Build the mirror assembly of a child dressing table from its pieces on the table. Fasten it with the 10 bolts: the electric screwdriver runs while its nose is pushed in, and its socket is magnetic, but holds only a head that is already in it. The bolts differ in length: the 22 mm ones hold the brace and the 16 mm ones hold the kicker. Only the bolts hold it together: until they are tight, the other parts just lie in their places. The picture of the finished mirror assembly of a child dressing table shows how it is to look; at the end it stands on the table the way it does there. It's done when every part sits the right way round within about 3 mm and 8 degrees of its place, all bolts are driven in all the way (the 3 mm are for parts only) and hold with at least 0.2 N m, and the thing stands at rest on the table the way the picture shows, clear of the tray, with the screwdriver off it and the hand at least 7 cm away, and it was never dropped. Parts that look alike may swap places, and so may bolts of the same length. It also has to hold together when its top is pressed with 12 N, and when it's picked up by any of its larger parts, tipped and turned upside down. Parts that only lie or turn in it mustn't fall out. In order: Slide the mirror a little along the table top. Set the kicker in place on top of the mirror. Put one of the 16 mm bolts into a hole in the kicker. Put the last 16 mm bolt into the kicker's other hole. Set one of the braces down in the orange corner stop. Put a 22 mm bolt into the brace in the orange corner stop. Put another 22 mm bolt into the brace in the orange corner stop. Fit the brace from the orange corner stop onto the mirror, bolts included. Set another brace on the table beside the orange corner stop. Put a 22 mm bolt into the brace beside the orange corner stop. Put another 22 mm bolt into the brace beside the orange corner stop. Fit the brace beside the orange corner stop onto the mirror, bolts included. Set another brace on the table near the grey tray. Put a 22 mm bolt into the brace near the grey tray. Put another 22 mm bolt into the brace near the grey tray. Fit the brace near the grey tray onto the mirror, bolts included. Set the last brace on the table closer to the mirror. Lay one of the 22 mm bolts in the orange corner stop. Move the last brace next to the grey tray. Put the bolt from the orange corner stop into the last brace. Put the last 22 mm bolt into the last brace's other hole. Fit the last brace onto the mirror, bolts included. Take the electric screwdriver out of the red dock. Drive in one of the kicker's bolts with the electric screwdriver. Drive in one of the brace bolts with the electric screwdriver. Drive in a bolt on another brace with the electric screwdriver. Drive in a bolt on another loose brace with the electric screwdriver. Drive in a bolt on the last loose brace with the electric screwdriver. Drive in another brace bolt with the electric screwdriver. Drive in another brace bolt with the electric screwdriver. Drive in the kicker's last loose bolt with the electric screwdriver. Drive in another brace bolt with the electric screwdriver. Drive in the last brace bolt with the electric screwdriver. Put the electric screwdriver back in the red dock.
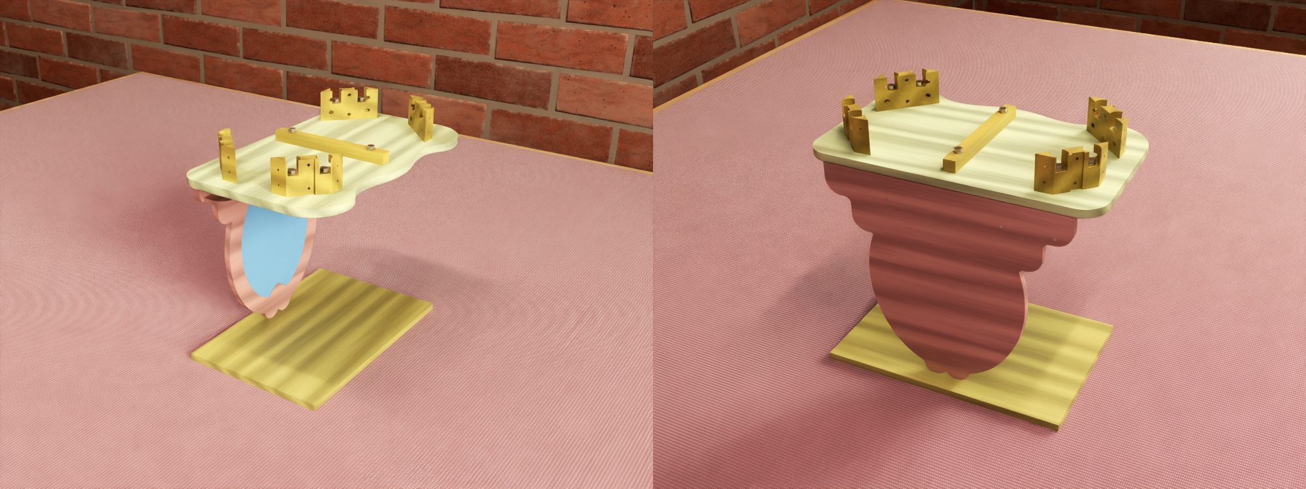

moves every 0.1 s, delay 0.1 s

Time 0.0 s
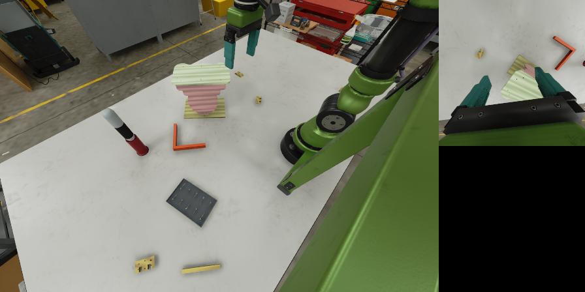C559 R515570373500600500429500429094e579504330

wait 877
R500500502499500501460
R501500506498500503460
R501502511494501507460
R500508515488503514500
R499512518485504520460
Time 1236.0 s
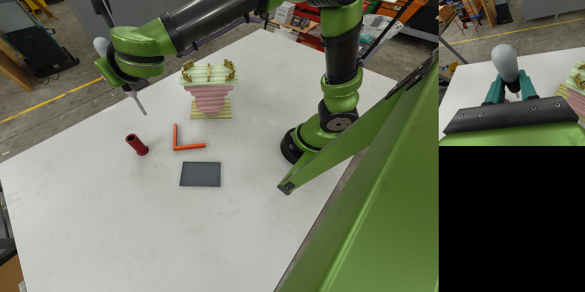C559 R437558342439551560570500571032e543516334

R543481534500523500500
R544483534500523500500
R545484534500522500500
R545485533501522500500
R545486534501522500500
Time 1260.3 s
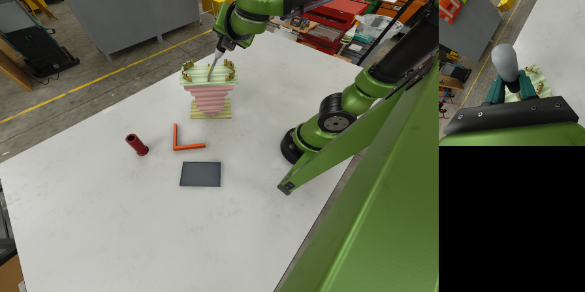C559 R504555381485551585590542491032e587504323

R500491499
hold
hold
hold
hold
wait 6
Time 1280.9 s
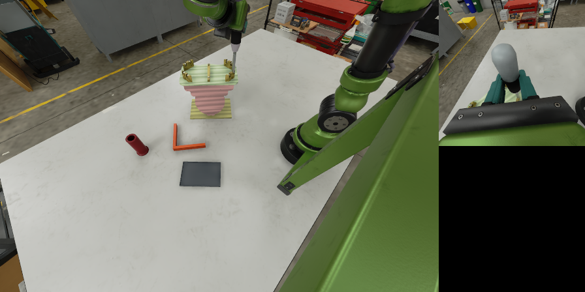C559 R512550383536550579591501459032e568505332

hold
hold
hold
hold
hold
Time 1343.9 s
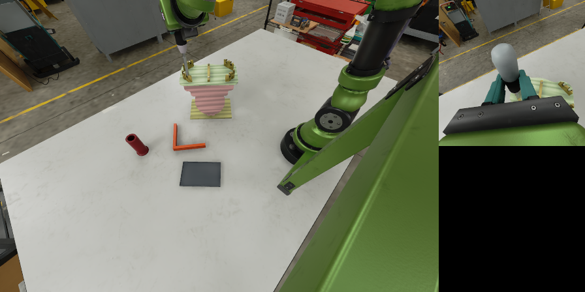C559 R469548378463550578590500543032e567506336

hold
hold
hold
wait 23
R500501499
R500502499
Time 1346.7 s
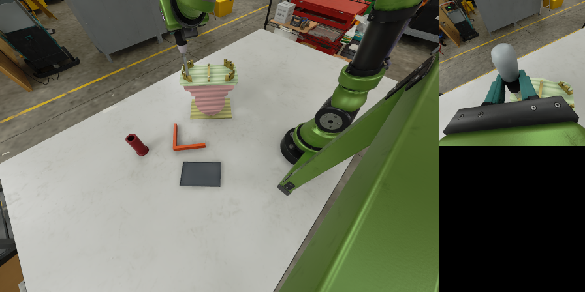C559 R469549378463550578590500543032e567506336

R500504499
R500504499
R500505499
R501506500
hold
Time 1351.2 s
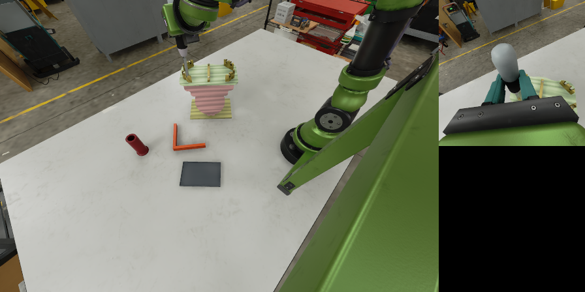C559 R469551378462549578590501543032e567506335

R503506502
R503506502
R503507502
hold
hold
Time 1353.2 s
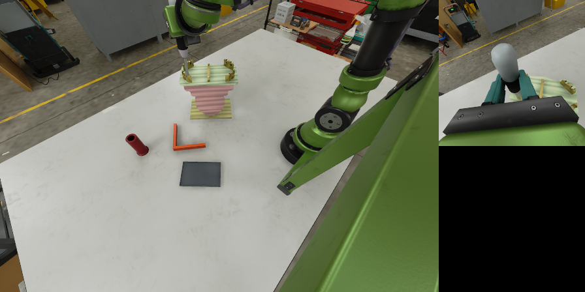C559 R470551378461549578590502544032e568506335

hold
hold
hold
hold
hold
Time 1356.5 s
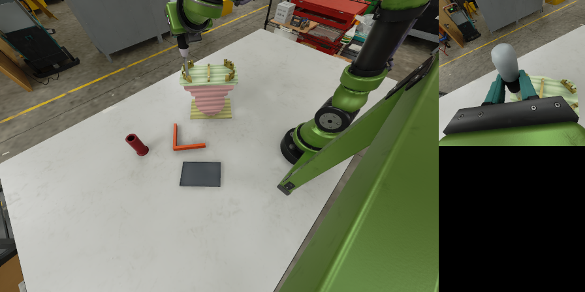C559 R471551379460552576590507543032e569505335

R510502511491501508500
R509503509493500508500
R507503507494500506500
R504502504496501503500
hold
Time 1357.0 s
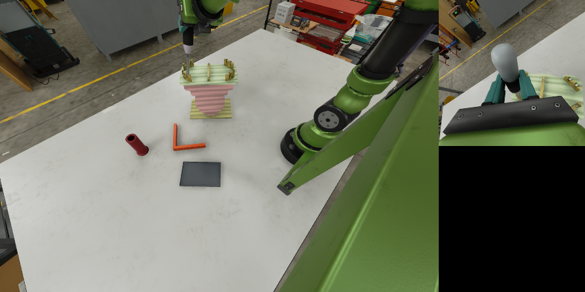C559 R475551384453555569588523542032e576504329

R500501500499501500500
R498500499501500499500
R497499498502500498500
R496499497502500497500
R496498497502500497500
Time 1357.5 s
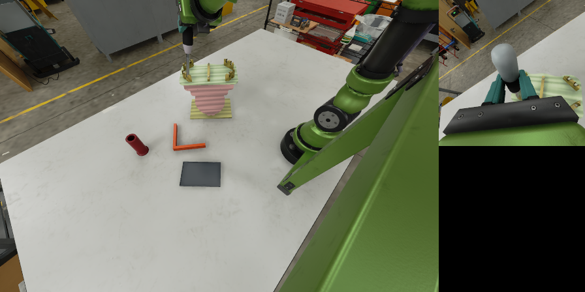C559 R474551383455555570589520541032e576504330

R496498497502500497500
R496498497502499498500
R496497497502499498500
R495497497502500498500
R495497497502500499500
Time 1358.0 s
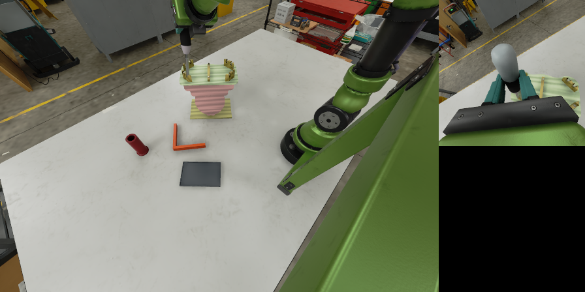C559 R472550382458555573590514542032e573505332

R496498497502500499500
R497497497503500499500
R497497496503499498500
R497497497503500498500
hold
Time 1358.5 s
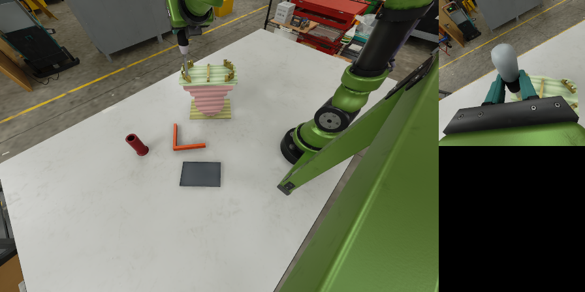C559 R471550380460553574590509542032e570505334

R499499500501500500500
hold
R501499500
hold
hold
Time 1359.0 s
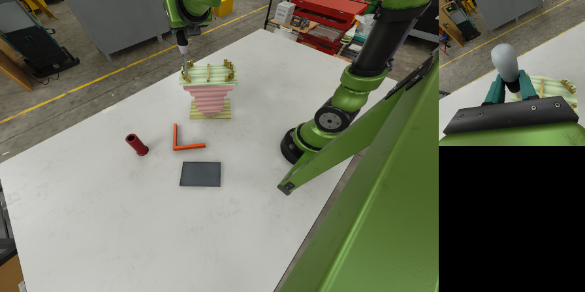C559 R470550380460553575590508542032e569505335

hold
hold
hold
hold
hold
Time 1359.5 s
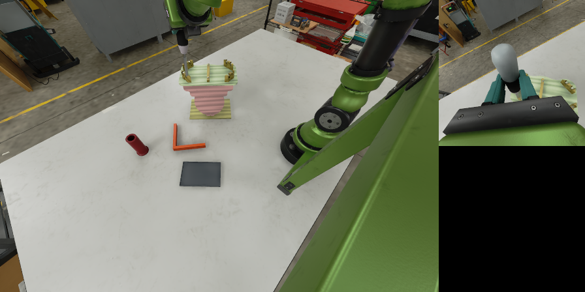C559 R470550380460553575590508542032e570505334

hold
hold
hold
hold
hold
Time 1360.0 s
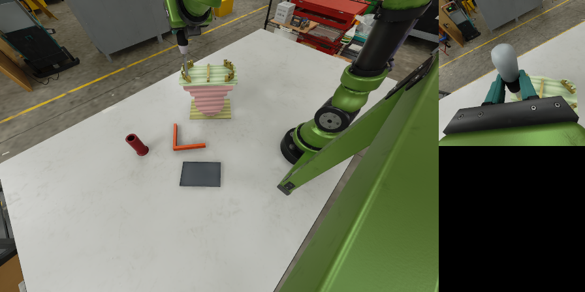C559 R470550380460553575590508542032e570505335

hold
hold
hold
hold
hold
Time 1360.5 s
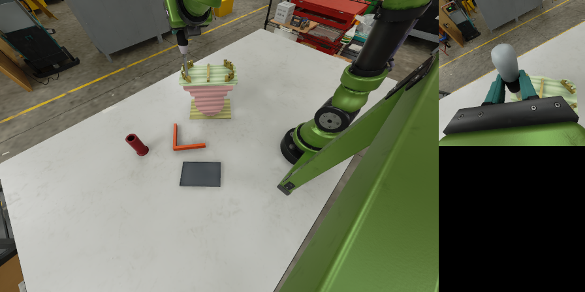C559 R470550380460553575590508542032e570505335

hold
hold
hold
hold
hold
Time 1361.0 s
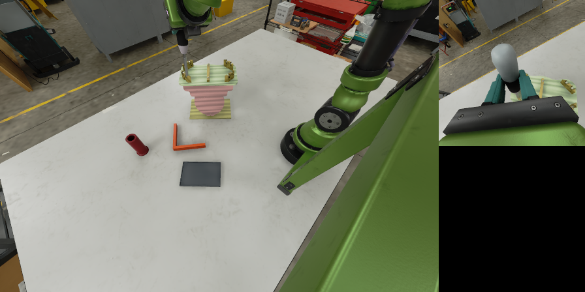C559 R470550380460553575590508542032e570505335

hold
hold
hold
hold
hold
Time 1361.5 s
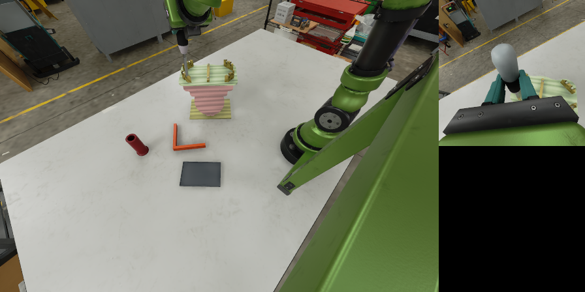C559 R470550380460553575590508542032e570505334

hold
R500498500
R499494501
R501489502
R509487506501500500500
R519486511502500499500
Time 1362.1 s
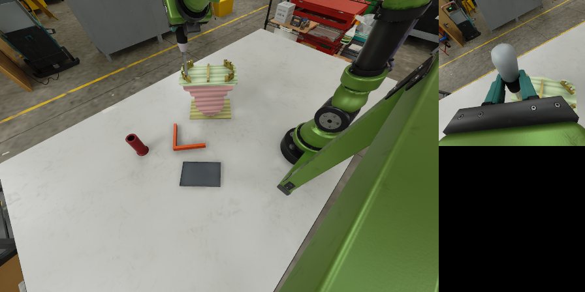C559 R470547380461553575590507542032e570505334

R530488517
R539490522502500498500
R545493526502500498500
R546496527502500498500
R544499524502501498500
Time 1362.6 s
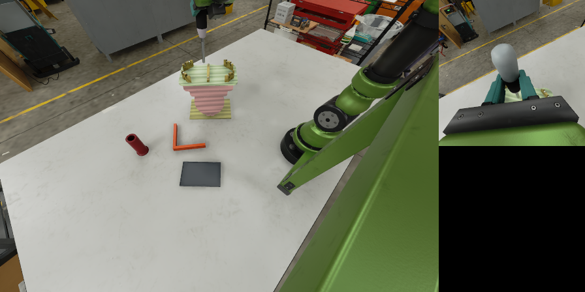C559 R487542390462552576590504543032e583504321

R540501521502501498500
R533504516
R526506512501500499500e508503487
R515508507
R507508504
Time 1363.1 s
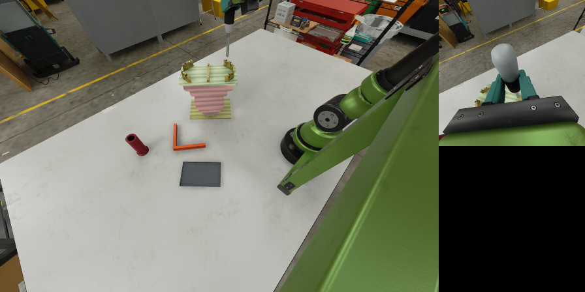C559 R507543400463551578590500543032e591506311

hold
R500501500
hold
hold
hold
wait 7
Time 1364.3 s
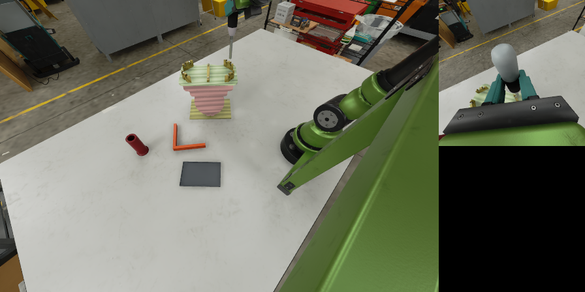C559 R509546401464551578591500542032e591506310

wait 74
R498500499
R493501499
R490502500
R493503500
R498503500
hold
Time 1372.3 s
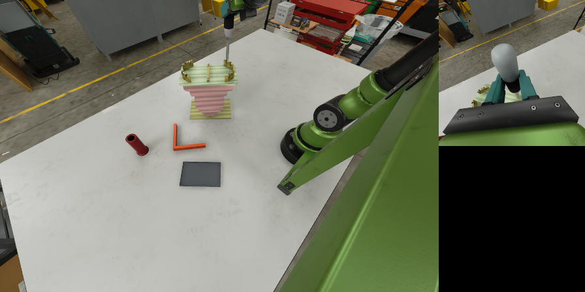C559 R505547401464551578591500542032e589505312

hold
hold
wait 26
R501501500
R501502500
hold
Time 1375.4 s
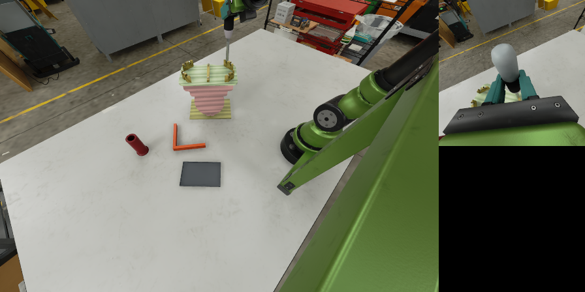C559 R506548401464551578591500542032e589505312

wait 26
R500498500
R500497501
R500497500
hold
R500499499
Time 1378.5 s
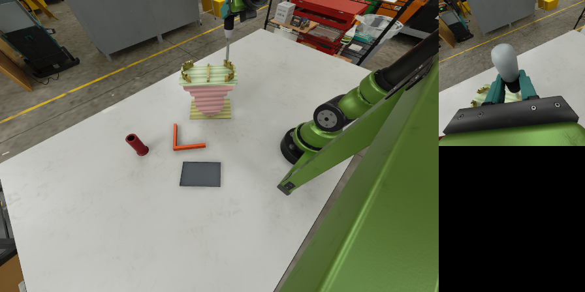C559 R506548401463551578591500542032e589505312

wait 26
R500500500
R500501500
R501503499
hold
hold
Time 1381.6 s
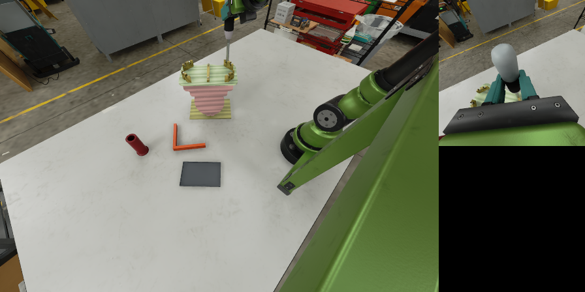C559 R506548401464551578591500542032e589505312

hold
hold
hold
hold
hold
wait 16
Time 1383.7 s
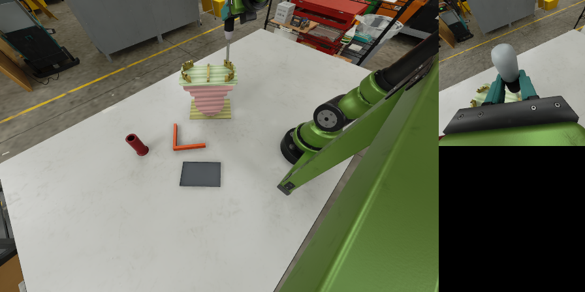C559 R506548401463551578591500542032e589505312

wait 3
R500500500
R500501500
R500502500
R500502500
R500503499
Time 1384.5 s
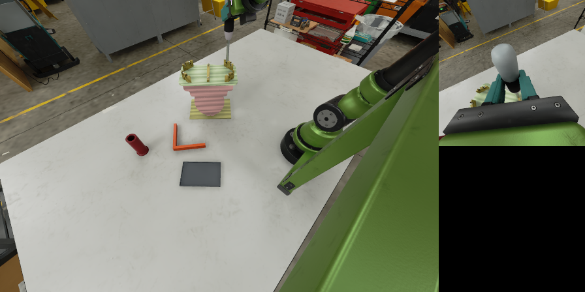C559 R506549401463550578591500542032e589505312

R500504499
R501505500
hold
hold
R500504500
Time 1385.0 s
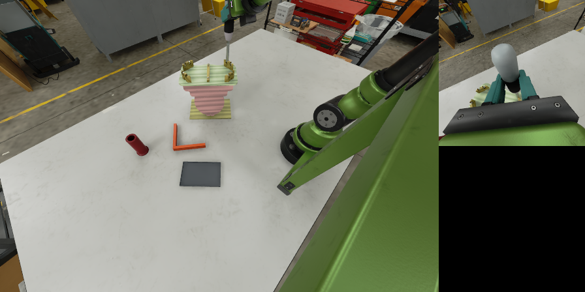C559 R506549401463550578590500543032e589505311

hold
hold
R500504501
hold
hold
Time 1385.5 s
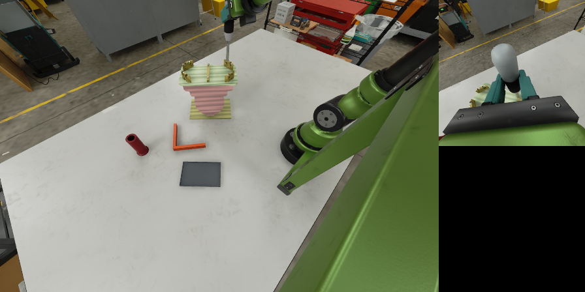C559 R506550401463550578590499543032e589505312

hold
hold
hold
hold
hold
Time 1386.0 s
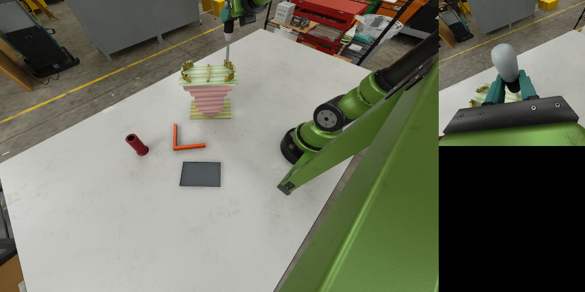C559 R506550401463550578590499543032e589505312

hold
hold
hold
hold
hold
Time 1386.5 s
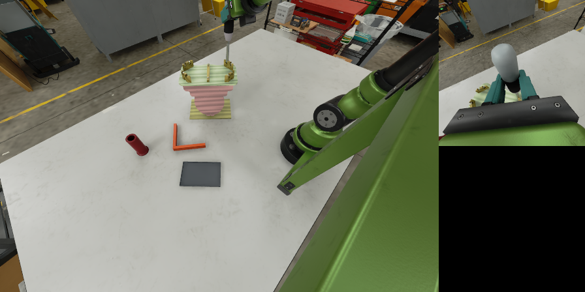C559 R506550401463550578590499543032e589505312

hold
hold
hold
hold
hold
hold
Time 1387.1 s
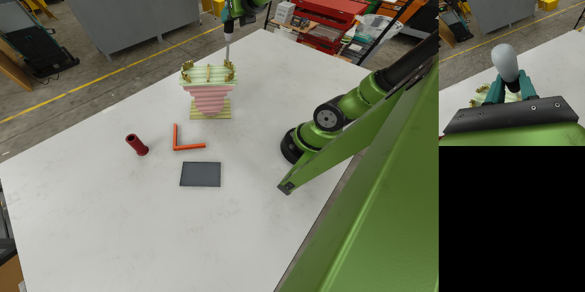C559 R506550401463550578590499543032e589505312

hold
hold
hold
hold
hold
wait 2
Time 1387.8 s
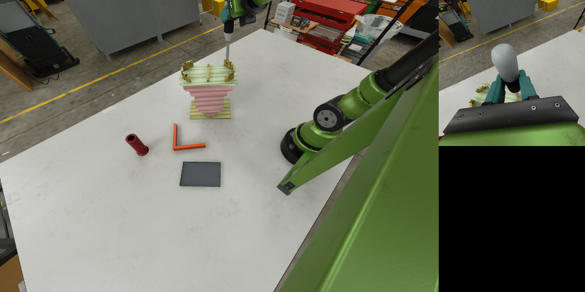C559 R506550401463550578590499543032e589505312

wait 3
R501505499
R501507499
R501508499
R500507499
R500507498
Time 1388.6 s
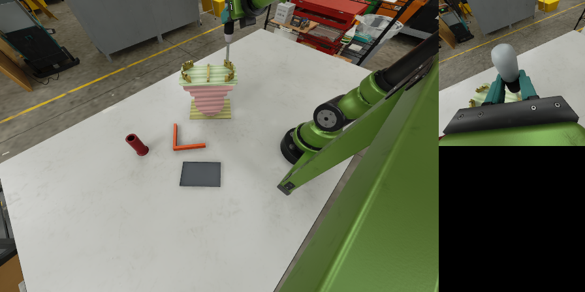C559 R506550401463549579590499543032e589505311

hold
R500508498
hold
R500509498
hold
